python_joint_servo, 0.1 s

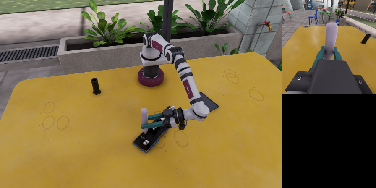R joints -9 72 50 -106 121 85, 493 -140 162, -20 -93 -30, -98 21 -1, 29. Camera 1053 -237 860, -73 11 -68, 18 98 -2
arm.servo_j([-0.161, 1.250, 0.870, -1.846, 2.114, 1.489])
arm.gripper.move(0.029)

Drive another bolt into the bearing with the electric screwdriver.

arm.servo_j([-0.159, 1.254, 0.870, -1.842, 2.108, 1.495])
arm.gripper.move(0.000)
